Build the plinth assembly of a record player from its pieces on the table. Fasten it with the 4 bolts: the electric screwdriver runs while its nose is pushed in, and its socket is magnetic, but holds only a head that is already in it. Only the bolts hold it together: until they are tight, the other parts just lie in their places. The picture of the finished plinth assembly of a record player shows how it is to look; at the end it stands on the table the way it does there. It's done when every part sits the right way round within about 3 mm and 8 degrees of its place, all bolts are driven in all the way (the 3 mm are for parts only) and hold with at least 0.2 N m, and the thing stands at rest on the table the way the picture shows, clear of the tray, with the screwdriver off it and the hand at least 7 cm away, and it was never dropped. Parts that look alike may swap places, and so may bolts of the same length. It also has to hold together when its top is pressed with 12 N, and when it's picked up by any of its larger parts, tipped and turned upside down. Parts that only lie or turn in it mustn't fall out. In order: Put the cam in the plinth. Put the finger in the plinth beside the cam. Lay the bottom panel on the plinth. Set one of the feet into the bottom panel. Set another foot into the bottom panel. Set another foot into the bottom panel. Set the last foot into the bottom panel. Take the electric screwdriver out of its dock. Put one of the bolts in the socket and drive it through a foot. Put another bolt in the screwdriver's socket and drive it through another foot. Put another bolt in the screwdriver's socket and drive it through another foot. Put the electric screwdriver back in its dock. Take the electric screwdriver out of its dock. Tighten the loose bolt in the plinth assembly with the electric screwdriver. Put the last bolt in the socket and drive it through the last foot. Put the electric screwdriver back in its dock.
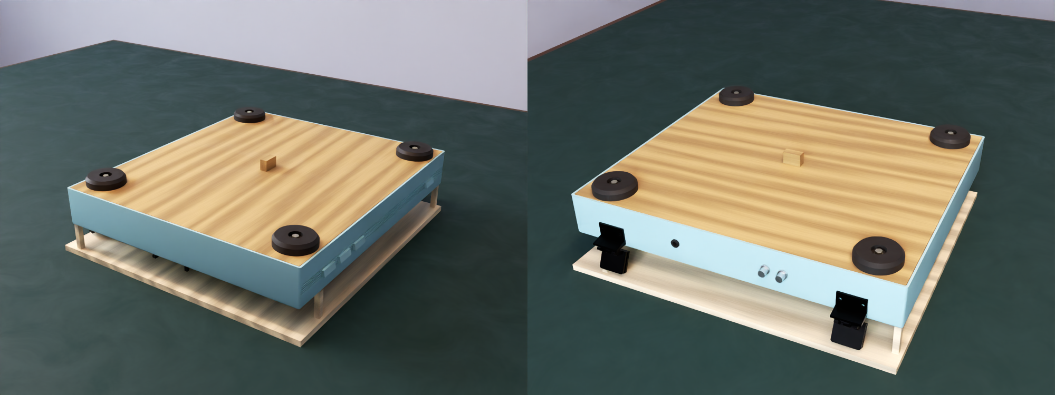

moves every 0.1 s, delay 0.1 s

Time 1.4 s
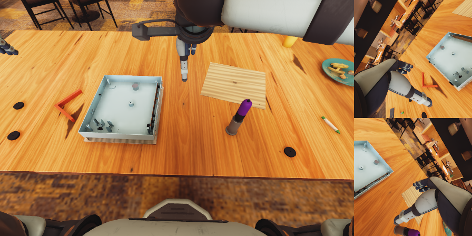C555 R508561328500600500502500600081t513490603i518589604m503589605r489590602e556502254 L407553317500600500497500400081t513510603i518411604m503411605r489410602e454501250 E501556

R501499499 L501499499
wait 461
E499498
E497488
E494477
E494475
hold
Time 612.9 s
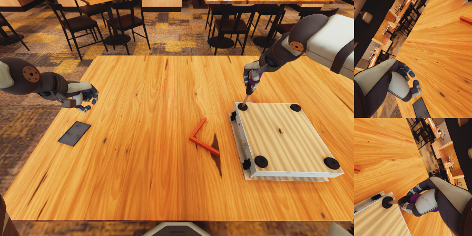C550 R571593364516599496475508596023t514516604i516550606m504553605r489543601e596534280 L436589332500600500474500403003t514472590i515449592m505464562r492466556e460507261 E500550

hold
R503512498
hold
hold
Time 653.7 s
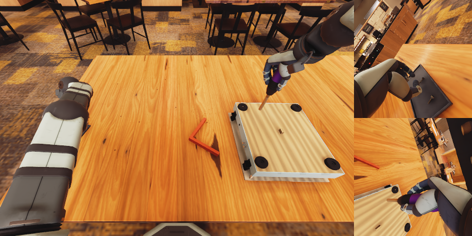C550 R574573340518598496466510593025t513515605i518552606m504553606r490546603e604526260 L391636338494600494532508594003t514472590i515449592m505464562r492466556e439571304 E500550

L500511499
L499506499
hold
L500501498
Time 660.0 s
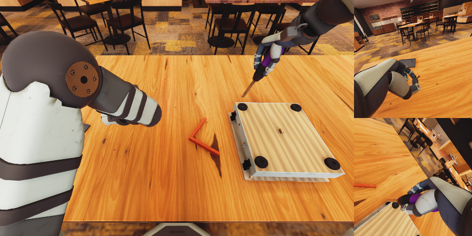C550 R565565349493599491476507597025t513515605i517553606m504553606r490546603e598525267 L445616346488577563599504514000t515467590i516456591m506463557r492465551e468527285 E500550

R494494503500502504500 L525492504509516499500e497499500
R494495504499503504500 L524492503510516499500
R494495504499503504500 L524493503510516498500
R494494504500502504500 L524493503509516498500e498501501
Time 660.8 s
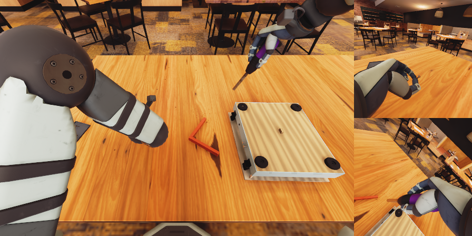C550 R561562353479597490482506598025t513515605i517552606m504553606r490546603e595526270 L467609350525557578595502468000t515467590i516456591m506463557r492465551e467526284 E500550

R494494504500503504500 L524493503509516496500
R494494503499502504500 L524492503508516495500
R493494503499502504500 L524493504507516494500
R493495503500502504500 L524493504507516493500i500502500
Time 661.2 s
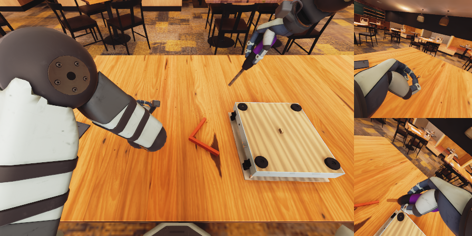C550 R558560356473596490485506599025t512515605i517552606m504553606r490546603e594526272 L479606352547545576585502447000t515467590i516456591m506463557r492465551e467526284 E500550

R494494503500502504500 L524494504507517493500
R495495504499502504500 L524494504507517493500
R495495504499502504500 L522493504506516493500
R495495503500502504500 L522494503506515493500t500497498
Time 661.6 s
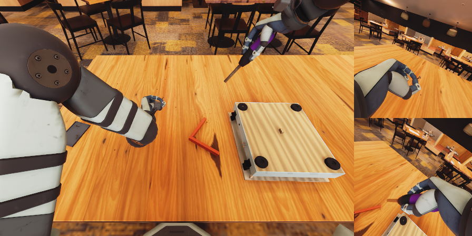C550 R556558358467594490488506599025t512515605i517552606m504553606r490546603e592526274 L490603354568532566570501428000t515467590i516457592m506463557r492465551e461526285 E500550

R495494502500502504500 L522493503505515493500i501503498
R496495502499502503500 L518493502504512494500
R496496502499502502500 L511494500502507497500
R497498500500501501500 L503498499
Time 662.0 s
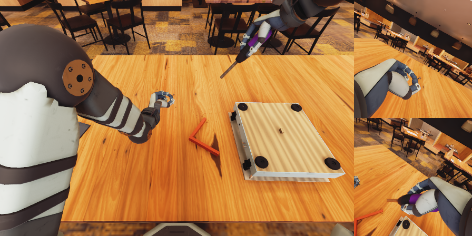C550 R554557359461592490490507599025t512515605i517552606m504553606r490546603e591527275 L500600356582520553554501416000t515467590i516457592m506463557r492465551e468526283 E500550

L499499499500501499500
hold
Lt500498499
hold
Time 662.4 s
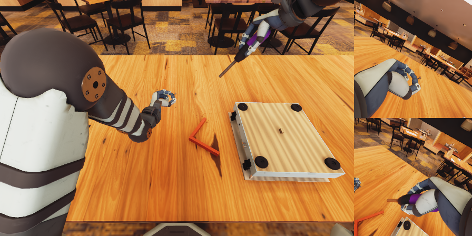C550 R554556360460591490491507599025t512515605i517552606m504553606r490546603e591527275 L501599356584519551552500415000t515467590i516457592m506463557r492465551e471526283 E500550

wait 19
Rt501521495
hold
hold
hold
hold
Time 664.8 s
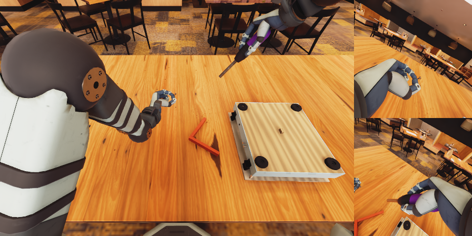C550 R554556360460591490491507599025t512515605i517552606m504553606r490546603e591527275 L501599356584519551552500415000t514467590i517457592m506463557r492465551e471526283 E500550

hold
Lt501498499
hold
hold
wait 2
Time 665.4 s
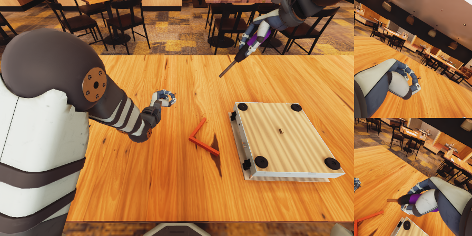C550 R554556360460591490491507599025t512515605i517552606m504553606r490546603e591527275 L501599356584519551552500415000t515467590i517457592m506463557r492465551e471526283 E500550

hold
hold
hold
hold
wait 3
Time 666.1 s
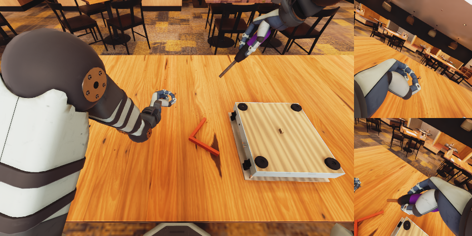C550 R554556360460591490491507599025t512515605i517552606m504553606r490546603e591527275 L501599356584519551552500415000t515467590i517457592m506463557r492465551e471526283 E500550

hold
hold
hold
hold
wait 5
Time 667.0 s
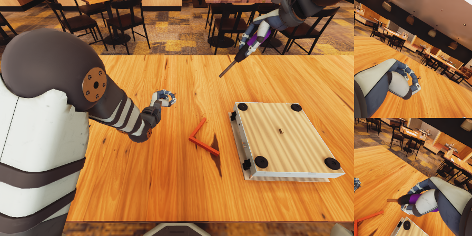C550 R554556360460591490491507599025t512515605i517552606m504553606r490546603e591527275 L501599356584519551552500415000t515467590i517457592m506463557r492465551e471526283 E500550

hold
hold
hold
hold
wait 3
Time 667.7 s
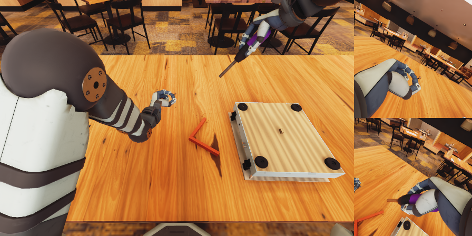C550 R554556360460591490491507599025t512515605i517552606m504553606r490546603e591527275 L501599356584519551552500415000t515467590i517457592m506463557r492465551e471526283 E500550

hold
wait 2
Le492501505
Le477501509
L499499499e466503512
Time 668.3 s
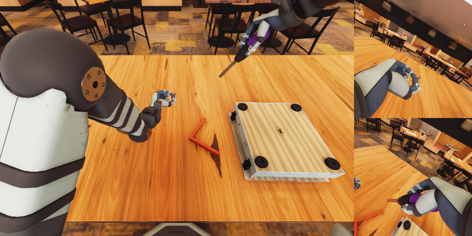C550 R554557360460591490491507599025t512515605i517552606m504553606r490546603e591527275 L501600356584519551552500415000t515467590i517457592m506463557r492465551e470526283 E500550

Le463505512
Le463508512
Le463510511
L500499499500501500500e465513510
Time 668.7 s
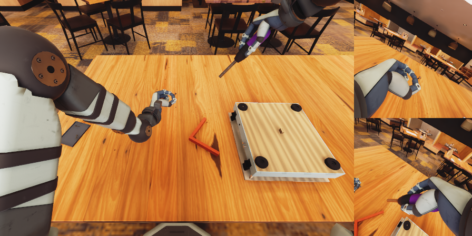C550 R554557360460591490491507599025t512515605i517552606m504553606r490546603e591527275 L501600356584519551552500415000t515467590i517457592m506463557r492465551e455528288 E500550

R499497499 L503498500500503499500
R498497500500501501500i499489496 L507496501501506497500
R499497500 L514495503502510495500
R499498500500501501500 L520494504502513493500
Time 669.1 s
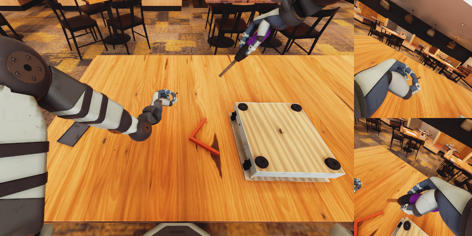C550 R554556360460591490491507599025t512515605i517552606m504553606r490546603e591527275 L503599356586517548549500413000t515467590i517457592m506463557r492465551e448531290 E500550

R497497501500501502500 L523493505502515491500
R496497502499501502500 L523493506503515491500
R496496502499501502500 L523493506503515491500
R496496501500501502500 L523493505502515491500
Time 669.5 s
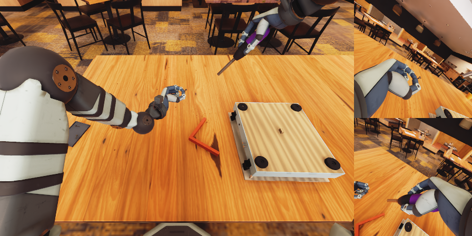C550 R553555361457590490493507599025t512515605i516553605m504553606r490546603e590527276 L512596358595506530530498405000t515467590i517457592m506463557r492465551e453537294 E500550

R497495500 L523493504502516491500
R498496500500501501500 L522493504503515491500
R497497500500501501500 L518494504502512493500
R497498500 L512495503501508495500
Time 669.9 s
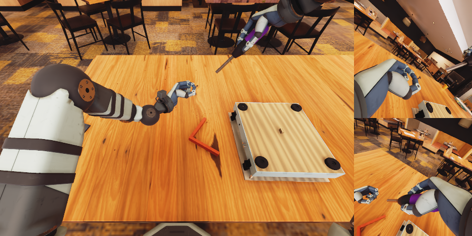C550 R552554362455589491494507600025t512515605i516553605m504553606r490546603e589527277 L522593360599493508508499400000t515467590i517457592m506463557r492465551e454547299 E500550

L506496500501504497500
hold
hold
L498500499500500500500
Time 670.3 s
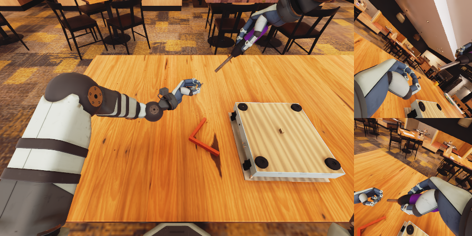C550 R551554363454589491494507600025t512515605i516553605m504553606r490546603e589527277 L526592361599488500500500400000t515467590i517457592m506463557r492465551e455551301 E500550

hold
hold
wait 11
Rt500521495
hold
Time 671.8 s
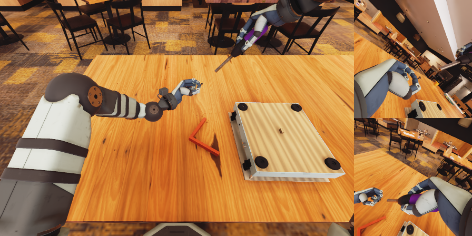C550 R551554363454589491494507600025t512515605i516553605m504553606r490546603e589527277 L526592361599488500500500400000t515467590i517457592m506463557r492465551e455551301 E500550

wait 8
Ri501489497
hold
hold
hold
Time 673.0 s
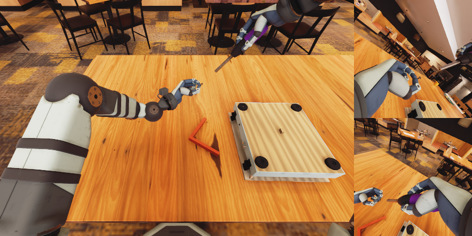C550 R551554363454589491494507600025t512515604i518552606m504554606r490546603e589527277 L526592361599488500500500400000t515467590i517457592m506463557r492465551e455551301 E500550

Rt501521495m500490496
hold
hold
hold
Rm501490496 Lt500498500
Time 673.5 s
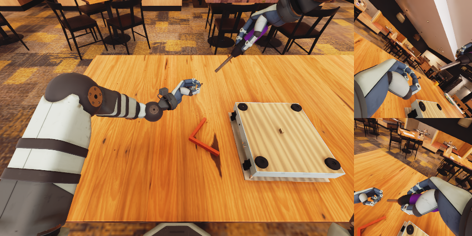C550 R551554363454589491494507600025t512515604i518552606m503553606r490546603e589527277 L526592361599488500500500400000t515467590i517457592m506463557r492465551e455551301 E500550

hold
hold
Lt500498499
Rt502521495
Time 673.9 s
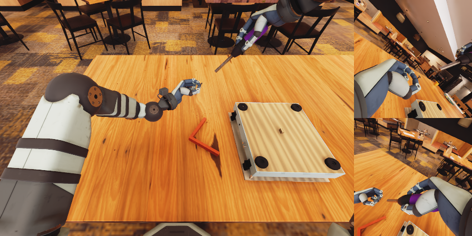C550 R551554363454589491494507600025t512515605i518552606m503553606r490546603e589527277 L526592361599488500500500400000t515467591i517457592m506463557r492465551e455551301 E500550

hold
hold
hold
hold
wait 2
